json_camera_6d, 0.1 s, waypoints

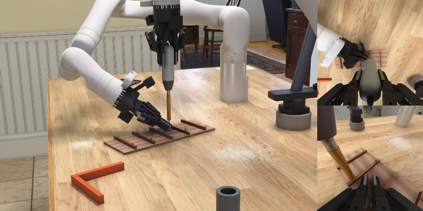R 12 52 1375, 83 55 5, -12 27 -96, 10. L 26 -138 1358, 3 96 27, 84 -17 52, 36. Camera 450, -3 -96 -27
{"right": {"position": [0.012, 0.052, 1.375], "rotation": [0.540, -0.791, -0.289, -0.122, 0.265, -0.956], "gripper": 0.010}, "left": {"position": [0.026, -0.138, 1.358], "rotation": [-0.547, -0.214, 0.809, 0.837, -0.173, 0.520], "gripper": 0.036}}

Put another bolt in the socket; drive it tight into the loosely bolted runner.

{"right": {"position": [0.012, 0.057, 1.377], "rotation": [0.538, -0.791, -0.292, -0.123, 0.268, -0.955], "gripper": 0.010}, "left": {"position": [0.027, -0.136, 1.359], "rotation": [-0.538, -0.219, 0.814, 0.843, -0.173, 0.510], "gripper": 0.026}}
